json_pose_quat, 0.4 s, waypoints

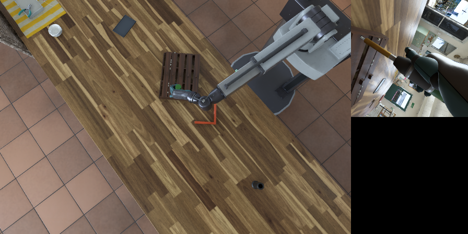R 742 -259 174, -32 -91 -26, 95 -30 -11, 0, tips 64 97 78, 21 44 88, 5 35 82, -11 34 77, -28 41 73. Base. Camera 1005 122 1434, -11 -17 -98, -79 61 -2
{"arm": {"position": [0.742, -0.259, 0.174], "rotation": [0.322, 0.620, 0.497, -0.514], "gripper": 0.000, "thumb": [0.064, 0.097, 0.078], "index": [0.021, 0.044, 0.088], "middle": [0.005, 0.035, 0.082], "ring": [-0.011, 0.034, 0.077], "little": [-0.028, 0.041, 0.073]}, "base": [0.000, 0.000, 0.000]}

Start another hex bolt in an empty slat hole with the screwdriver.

{"arm": {"position": [0.742, -0.259, 0.173], "rotation": [0.321, 0.621, 0.497, -0.515], "thumb": [0.065, 0.095, 0.079], "index": [0.021, 0.041, 0.082], "middle": [0.005, 0.034, 0.074], "ring": [-0.011, 0.034, 0.072], "little": [-0.027, 0.041, 0.072]}}
